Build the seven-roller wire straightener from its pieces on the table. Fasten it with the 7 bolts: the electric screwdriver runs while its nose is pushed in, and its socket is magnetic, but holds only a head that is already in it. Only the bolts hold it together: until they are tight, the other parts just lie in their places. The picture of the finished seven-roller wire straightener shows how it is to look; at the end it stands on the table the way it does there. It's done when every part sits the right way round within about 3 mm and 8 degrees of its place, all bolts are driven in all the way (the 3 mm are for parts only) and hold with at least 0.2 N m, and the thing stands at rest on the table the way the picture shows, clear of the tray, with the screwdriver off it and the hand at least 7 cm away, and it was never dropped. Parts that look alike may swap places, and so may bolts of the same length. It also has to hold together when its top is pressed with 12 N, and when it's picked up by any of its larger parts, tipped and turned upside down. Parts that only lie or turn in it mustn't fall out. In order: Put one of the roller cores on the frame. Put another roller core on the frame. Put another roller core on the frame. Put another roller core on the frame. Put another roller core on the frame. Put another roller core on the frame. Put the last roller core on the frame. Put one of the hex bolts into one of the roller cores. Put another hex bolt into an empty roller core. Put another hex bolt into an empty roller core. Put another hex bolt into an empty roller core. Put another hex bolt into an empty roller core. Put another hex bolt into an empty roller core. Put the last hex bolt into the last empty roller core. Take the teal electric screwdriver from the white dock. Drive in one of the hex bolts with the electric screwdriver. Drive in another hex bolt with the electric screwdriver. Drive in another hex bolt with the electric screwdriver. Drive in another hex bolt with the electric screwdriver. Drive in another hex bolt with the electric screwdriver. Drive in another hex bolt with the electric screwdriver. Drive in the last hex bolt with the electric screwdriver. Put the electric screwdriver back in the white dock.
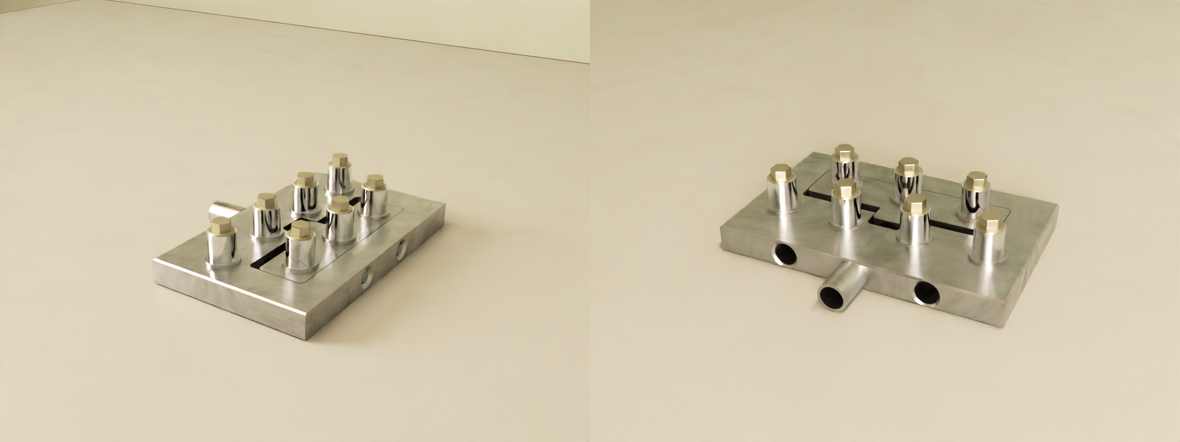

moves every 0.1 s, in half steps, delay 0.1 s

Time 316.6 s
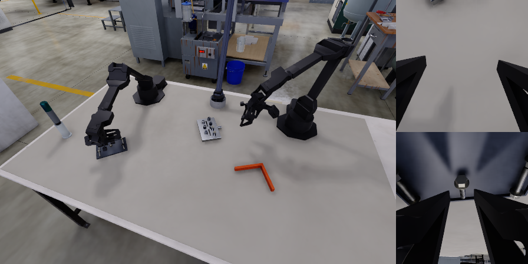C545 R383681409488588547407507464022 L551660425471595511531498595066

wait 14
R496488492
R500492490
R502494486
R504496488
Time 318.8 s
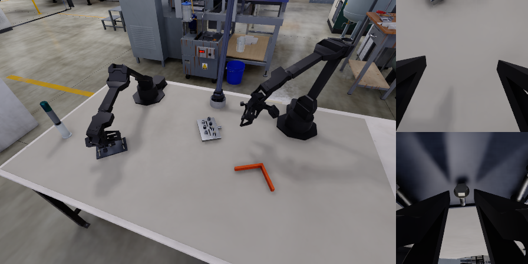C545 R383683409489588546407507464022 L551660425471595511531498595066

R504496496
R504496496
hold
hold
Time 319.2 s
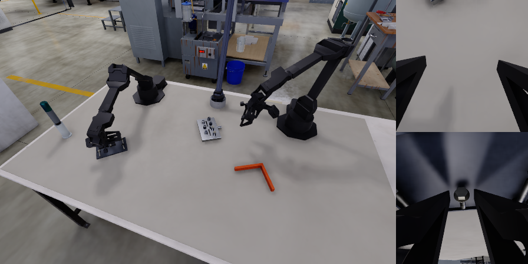C545 R383684409489588546407507464022 L551660425471595511531498595066

R504494498498500502478
hold
hold
hold
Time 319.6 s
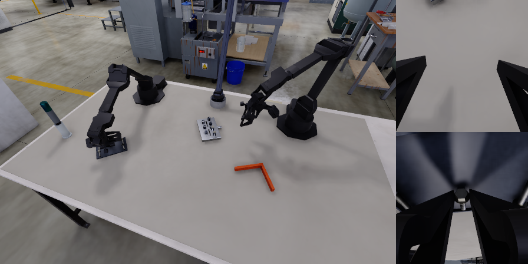C545 R383684409489588546407507464014 L551660425471595511531498595066

hold
hold
hold
hold
hold
hold
hold
hold
R502490496
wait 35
R502476492494500500500
R502458488490500500500
R502446486488498502500
R502438486
R506434490490498504500
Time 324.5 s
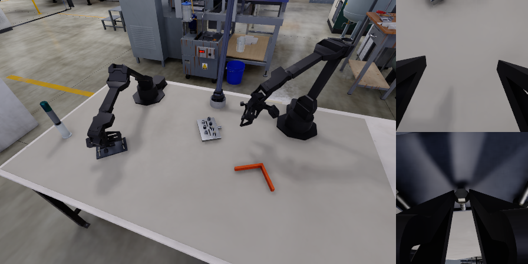C545 R383683409488588546407506464013 L551660425471595511531498595066

R514436496490500508500
R526436498488498514500
R540436502484498520500
R556438502480496526500
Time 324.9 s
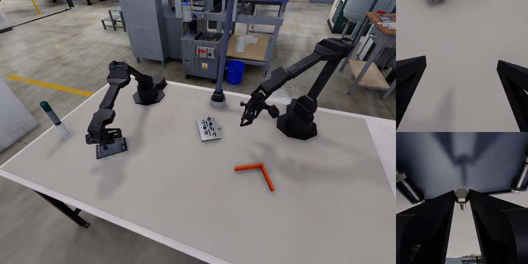C545 R385679409485588545407502465013 L551660425471595511531498595066

R568440504474496530500
R578442506470494532500
R584444508466492532500
R586446508462490530500
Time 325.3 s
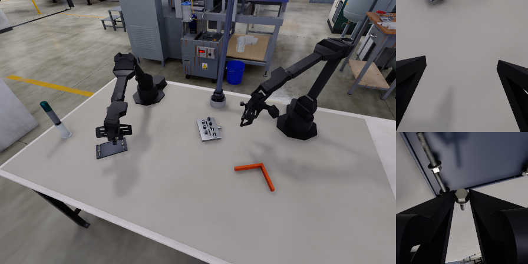C545 R395674411471588536408484464013 L551660425471595511531498595066

R584446508458488528500
R584446508456488524500
R584448508454486522500
R586452508454486518500
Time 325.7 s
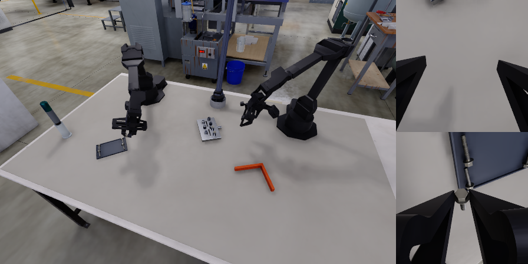C545 R408670413456588518414464465013 L551660425471595511531498595066

R586454508452484514500
R588456508452484510500
R590458508450484506500
R592460508450482502500
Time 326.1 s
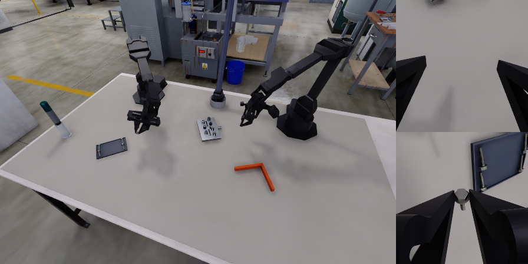C545 R421667415448585496420449469013 L551660425471595511531498595066

R596462508450482498500
R596462506452480492500
R596462506452480488500
R598462506454480484500
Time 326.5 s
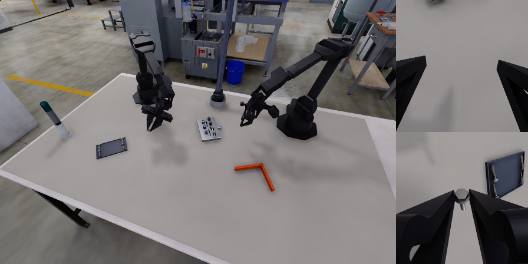C545 R436665417450582472422443475013 L551660425471595511531498595066

R600464508454482482500
R602464510456482478500
R604464514458480474500
R604462514462480470500
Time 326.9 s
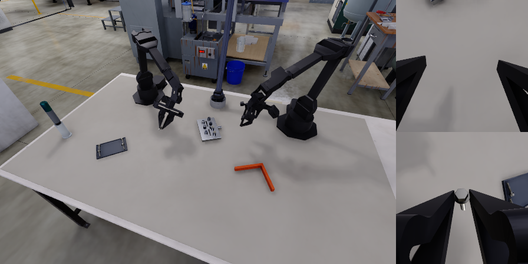C545 R450663419460577450418445481013 L551660425471595511531498595066

R604464514464480468500
R606470512468482466500
R606478514470482464500
R608486516474480464500
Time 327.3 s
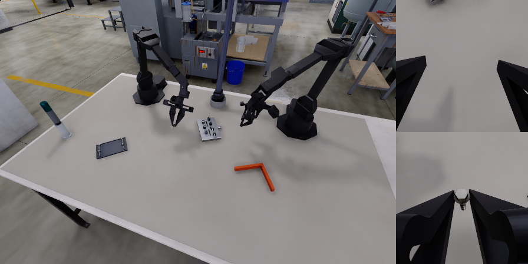C545 R466662421477572435412456482013 L551660425471595511531498595066

R610492518478480462500
R616490518482480460500
R622486516484482456500
R620488514488482456500
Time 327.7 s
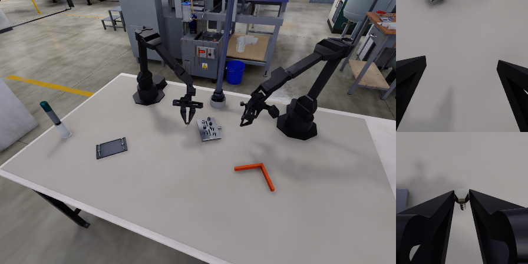C545 R482662423497567426406473479013 L551660425471595511531499595066

R618490514490482456500
R606494510492484462500
R592502508494488468500
R566510506496490478500
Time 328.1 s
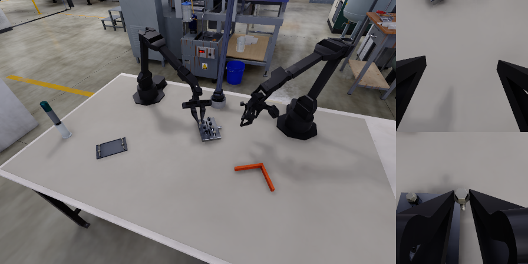C545 R498664426516564425404492473013 L551660425471595511531499595066

R542516506498492486500
R524514504
R512508502
R506504502
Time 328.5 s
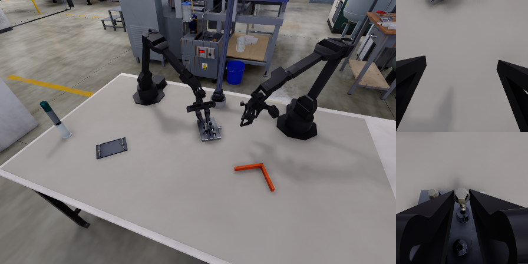C545 R504668427523562425405499470013 L551660425471595511531499595066

hold
hold
hold
hold
hold
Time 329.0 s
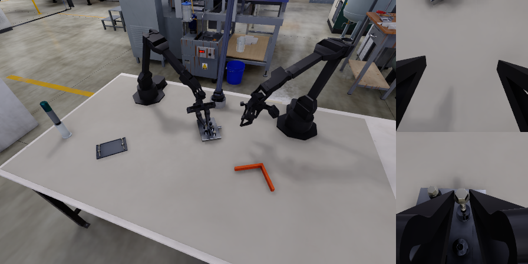C545 R504669427524562425405499469013 L551660425471595511531499595066

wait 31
R506488500
R508488496
R508488492496500498500
R510488492494498498500
R510486490
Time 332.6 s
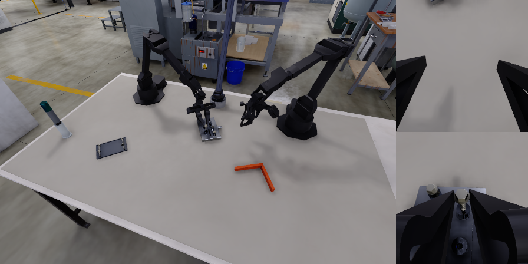C545 R504670427523562425405499469013 L551660425471595511531499595066

R510486492
R508488494
R506490494496500498500
R506490496
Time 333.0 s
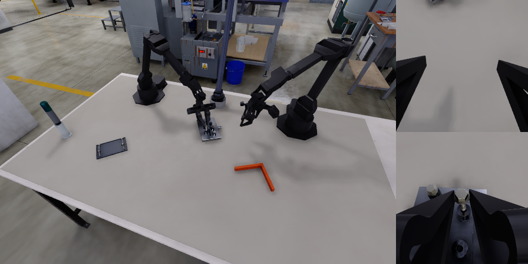C545 R504671427524561425405498469013 L551660425471595511531499595066

R506490496498500500500
R506490496
R508490496
R508488496
